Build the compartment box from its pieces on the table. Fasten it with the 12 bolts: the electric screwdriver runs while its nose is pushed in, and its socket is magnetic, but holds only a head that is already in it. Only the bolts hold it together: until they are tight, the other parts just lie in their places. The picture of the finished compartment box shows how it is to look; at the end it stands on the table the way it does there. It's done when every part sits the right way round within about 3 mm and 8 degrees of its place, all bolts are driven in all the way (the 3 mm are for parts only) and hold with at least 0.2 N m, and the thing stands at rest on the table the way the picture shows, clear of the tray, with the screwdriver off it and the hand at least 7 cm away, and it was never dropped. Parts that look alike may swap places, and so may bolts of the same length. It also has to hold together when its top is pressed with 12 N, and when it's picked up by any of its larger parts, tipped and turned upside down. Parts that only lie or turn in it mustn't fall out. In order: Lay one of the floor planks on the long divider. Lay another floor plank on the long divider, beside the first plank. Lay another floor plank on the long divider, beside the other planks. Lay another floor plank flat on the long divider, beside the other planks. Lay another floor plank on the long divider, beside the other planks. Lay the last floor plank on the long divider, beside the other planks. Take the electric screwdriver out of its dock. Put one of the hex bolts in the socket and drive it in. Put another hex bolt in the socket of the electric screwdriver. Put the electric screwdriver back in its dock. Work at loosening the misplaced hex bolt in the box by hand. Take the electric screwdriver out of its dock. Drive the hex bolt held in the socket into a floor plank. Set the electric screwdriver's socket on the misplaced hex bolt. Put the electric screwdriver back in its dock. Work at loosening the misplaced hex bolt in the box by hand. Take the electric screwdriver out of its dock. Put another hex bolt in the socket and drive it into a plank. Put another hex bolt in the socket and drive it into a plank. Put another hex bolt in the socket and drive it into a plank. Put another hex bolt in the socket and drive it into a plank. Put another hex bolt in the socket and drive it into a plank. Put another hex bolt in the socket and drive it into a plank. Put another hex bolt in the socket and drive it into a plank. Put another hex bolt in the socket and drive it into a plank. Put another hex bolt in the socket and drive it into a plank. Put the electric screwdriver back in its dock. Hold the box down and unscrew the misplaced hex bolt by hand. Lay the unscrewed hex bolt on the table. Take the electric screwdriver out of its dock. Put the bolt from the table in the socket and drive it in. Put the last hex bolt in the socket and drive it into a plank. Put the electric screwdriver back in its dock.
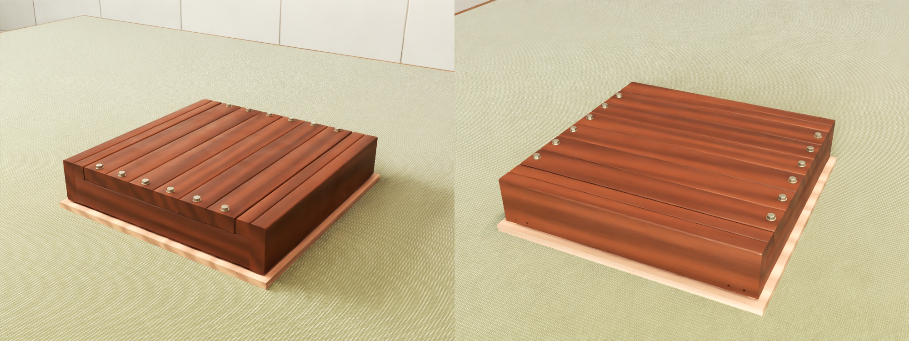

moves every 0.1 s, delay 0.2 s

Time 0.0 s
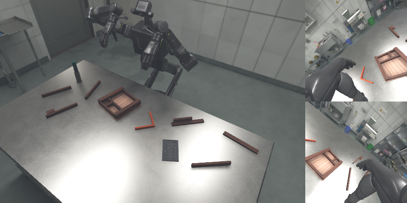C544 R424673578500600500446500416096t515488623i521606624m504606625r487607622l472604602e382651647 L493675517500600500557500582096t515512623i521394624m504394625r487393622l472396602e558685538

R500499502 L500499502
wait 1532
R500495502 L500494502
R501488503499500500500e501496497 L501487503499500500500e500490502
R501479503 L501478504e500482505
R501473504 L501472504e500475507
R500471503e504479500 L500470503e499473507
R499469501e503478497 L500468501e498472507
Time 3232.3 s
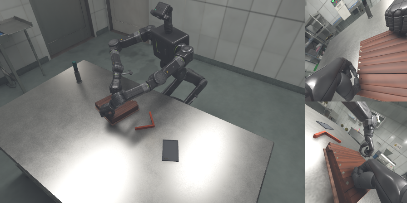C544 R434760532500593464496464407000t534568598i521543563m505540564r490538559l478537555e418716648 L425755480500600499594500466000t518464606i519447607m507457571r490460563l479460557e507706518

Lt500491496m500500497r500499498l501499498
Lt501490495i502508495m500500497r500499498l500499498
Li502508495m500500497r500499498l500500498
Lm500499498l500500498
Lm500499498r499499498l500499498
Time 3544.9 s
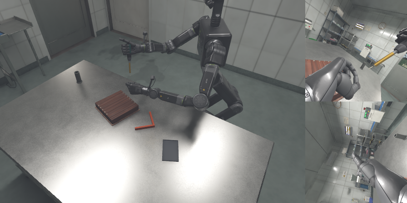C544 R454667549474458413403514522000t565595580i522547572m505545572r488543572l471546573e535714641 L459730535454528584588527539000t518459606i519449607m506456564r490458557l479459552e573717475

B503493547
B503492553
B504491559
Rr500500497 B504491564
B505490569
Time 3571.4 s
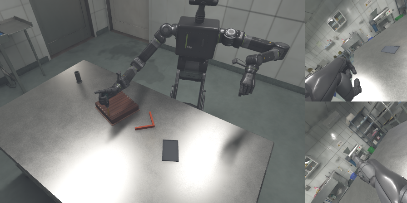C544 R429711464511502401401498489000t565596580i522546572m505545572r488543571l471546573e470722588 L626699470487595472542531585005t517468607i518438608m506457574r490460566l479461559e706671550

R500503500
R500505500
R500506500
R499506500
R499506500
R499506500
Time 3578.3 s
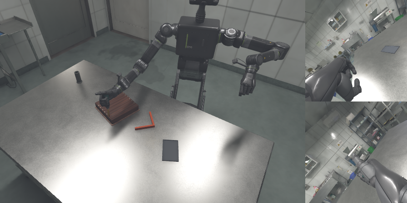C544 R430714464511503401401498489000t567594580i522545572m505544572r489541571l471545573e476726586 L626699470487595472542531585005t517468607i518438608m506457574r490460566l479461559e706671550

hold
hold
hold
hold
hold
hold
hold
hold
hold
hold
hold
hold
hold
hold
Rm500501496
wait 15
R498505501
R499498501
R499487501
R499477501
R499466502e483487503
R500465504
R498469508
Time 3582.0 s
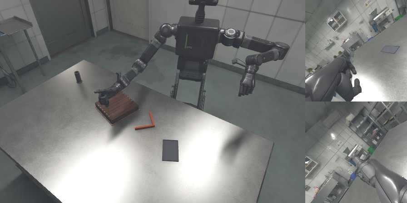C544 R429708464511502401401498489000t567595579i522545572m505544572r489541571l471545573e474724586 L625699469487595472542531585005t517468607i518438608m506457574r490460566l479461559e706671550

R495472514501499500500
R491479523
R487490531
R486498532500499500500e485492533
R490500526
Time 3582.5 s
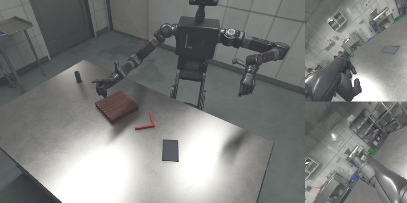C544 R427696469511503401401499488000t567595579i522545572m505544572r489541571l471545573e464717592 L626699470487595472542531585005t517468607i518438608m506457574r490460566l479461559e706671550

R494500517
R498500508
hold
hold
R501499500501500500500
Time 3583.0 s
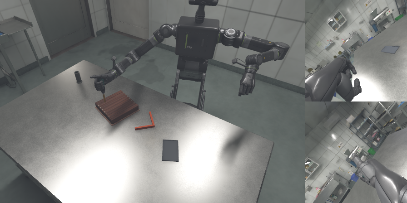C544 R423696480512502401401499488000t567595579i522545572m505544572r489541571l471545573e460715603 L626699470487595472542531585005t517468607i518438608m506457574r490460566l479461559e706671550

hold
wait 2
B498493494
B495480481
B490465468
B487456459
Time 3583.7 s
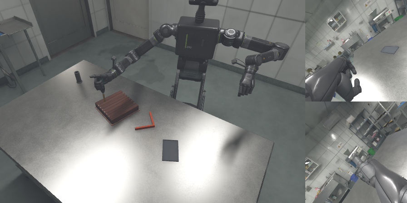C544 R421695482511503401401498489000t567595579i522545572m505544572r489541571l471545573e459715604 L623700469486595472543531585005t517468607i518438608m506457574r490460566l479461559e705671550

B486451455
B488455459
B491467469
B495483483
B498491490
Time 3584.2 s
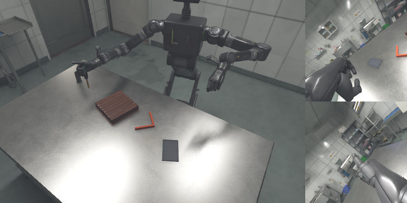C544 R381697521497502400400500503000t567595579i522545572m505544572r489541571l471545573e440715633 L580699478483595474556531577005t517468607i518438608m506457574r490460566l479461559e676671544

B499484485
B497470472
B495457460
B495451455
B496453457
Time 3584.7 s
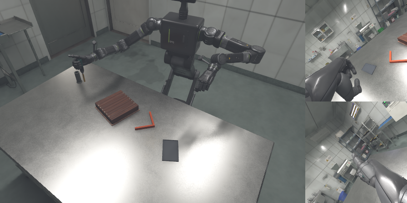C544 R372694534490503401400498510000t567595579i522545572m505544572r489541571l471545573e432715647 L568701479480595476560531574005t517468607i518438608m506457574r490460566l479461559e661671542

B496463466
B497478479
hold
hold
hold
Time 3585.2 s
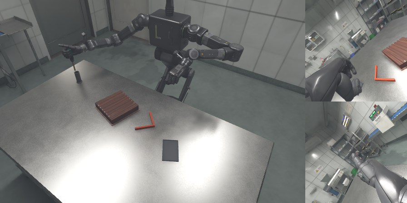C544 R340696574477502403403499523000t567595579i522545572m505544572r489541571l471545573e419715675 L526699493479595478570531565005t517468607i518438608m506457574r490460566l479461559e631671540

hold
hold
hold
hold
hold
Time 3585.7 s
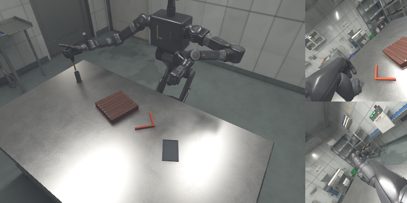C544 R341696573477502403403499523000t567595579i522545572m505544572r489541571l471545573e419715675 L528699492478595478570531565005t517468607i518438608m506457574r490460566l479461559e631671539

hold
R501498500
hold
hold
hold
hold
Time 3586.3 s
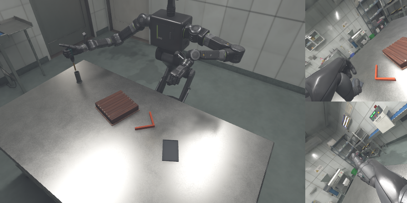C544 R341696573477503403403499523000t567595579i522545572m505544572r489541571l471545573e419715675 L528699492478595478569531565005t517468607i518438608m506457574r490460566l479461559e631671539

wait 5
R501503501
R500507503500500499500
R500514503
R500518503500500499500
R501523502
R502525501
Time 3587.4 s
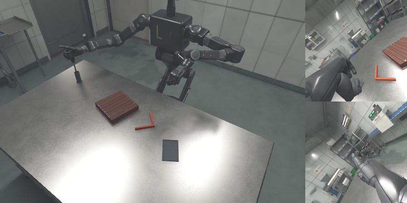C544 R341700574477502403403500523000t567595579i522545572m505544572r489541571l471545573e420717675 L528699492478595478569531565005t517468607i518438608m506457574r490460566l479461559e631671539

R501526500
R500525500
R500525500
R501524500
R501519500500501500500
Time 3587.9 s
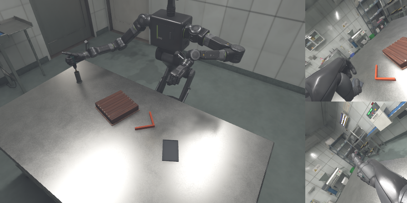C544 R341714574477502403403500523000t567595579i522545572m505544572r489541571l471545573e426724673 L528699492478595478569531565005t517468607i518438608m506457574r490460566l479461559e631671539

R501515500
R500510500
R500507500
R500505501
R500503501
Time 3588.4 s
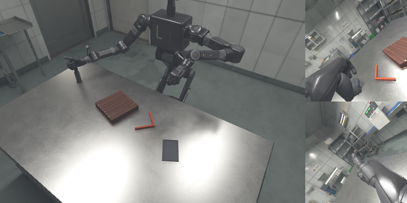C544 R341723574476502403403500524000t567595579i522545572m505544572r489541571l471545573e431729669 L528699492478595478569531565005t517468607i518438608m506457574r490460566l479461559e631671539

R500502500
hold
hold
R500501500
hold
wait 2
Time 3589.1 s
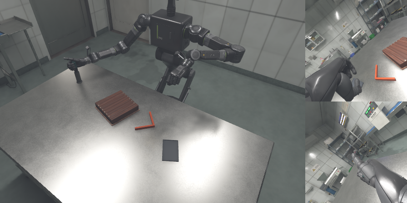C544 R341724574476503403403500524000t567595579i522545572m505544572r489541571l471545572e432729668 L528699492478595478569531565005t517468607i518438608m506457574r490460566l479461559e631671539

R500501501499500500500i500501498m500501498r500501499l500501500
Ri500505511m500506512r500504511l500505507
Ri500523528m500524532r499524530l499513513
Ri501528528m499538536r498532529l498518515
Ri501527518r498531520
Rr499516506l498508504
Rt497501500i500508502m500506501r500507503l499506502
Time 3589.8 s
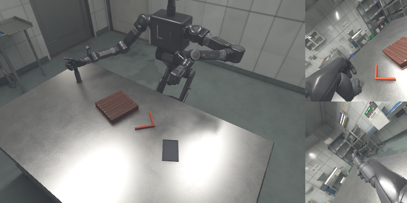C544 R341724574476502403403500524000t566595580i522558594m505557597r488554594l471554583e432729668 L528699492478595478569531565005t517468607i518438608m506457574r490460566l479461559e631671539

hold
Rt497502500
hold
hold
hold
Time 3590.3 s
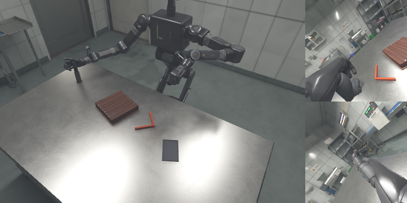C544 R341724574476503403403500524000t565595580i523580604m505584611r487578606l469568591e432729668 L528699492478595478569531565005t517468607i518438608m506457574r490460566l479461559e631671539

R500502499t497501500
hold
R501501500
R502500502
R503497504
R505494506t499501500
R505487506e497495513
R504479504t501500500
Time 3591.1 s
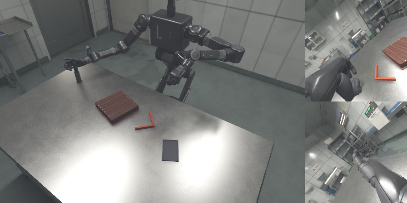C544 R342724575476503403403500524000t563596580i523580604m505584611r487578606l469568591e432729669 L528699492478595478569531565005t517468607i518438608m506457574r490460566l479461559e631671539

R502473502t502499500
R501470500
R500465499
R501464500
R502465500
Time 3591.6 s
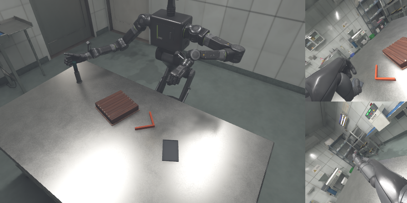C544 R344715577476502403403501524000t564596580i523580604m505584611r487578606l469568591e428725675 L528699492478595478569531565005t517468607i518438608m506457574r490460566l479461559e631671539

R502466501
R501471501e486482508
R500478501
R500486500
R500493500
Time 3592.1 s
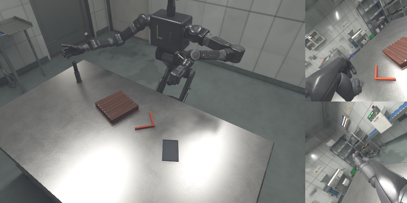C544 R344698577476502403403501524000t564596580i523580604m505584611r487578606l469568591e421717679 L528699492478595478569531565005t517468607i518438608m506457574r490460566l479461559e631671539

hold
hold
hold
hold
hold
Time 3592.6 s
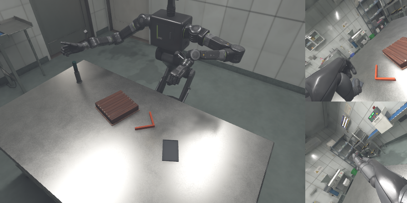C544 R344693577476502403403500524000t564596580i523580604m505584611r487578606l469568591e419714680 L528699492478595478569531565005t517468607i518438608m506457574r490460566l479461559e631671539

hold
hold
hold
hold
hold
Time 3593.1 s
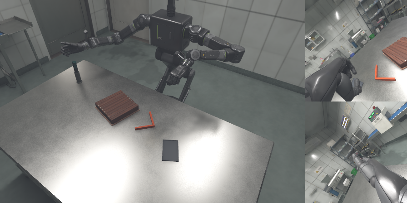C544 R344693577476502403403500524000t564596580i523580604m505584611r487578606l469568591e419714679 L528699492478595478569531565005t517468607i518438608m506457574r490460566l479461559e631671539

done
